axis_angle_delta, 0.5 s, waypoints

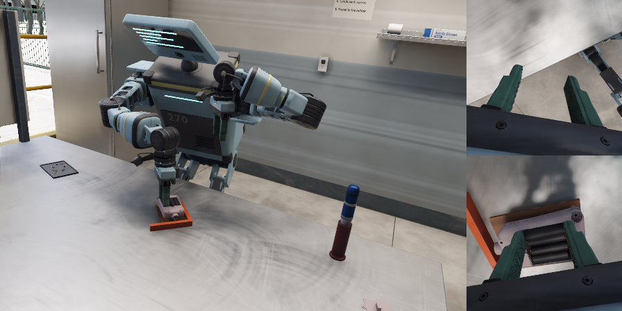R 525 118 51, 4 3 -100, -75 -66 -5, 48. L 378 240 261, 0 0 -100, -75 -66 0, 53. Base. Camera 1428 613 603, -90 -27 -35, -32 94 10

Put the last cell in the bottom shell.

right position: 0.0 0.0 -0.3; rotation: -0.65 0.76 0.00 2.4; gripper: 3.8
left position: 0.0 0.0 0.0; rotation: 0.32 -0.76 0.56 0.1
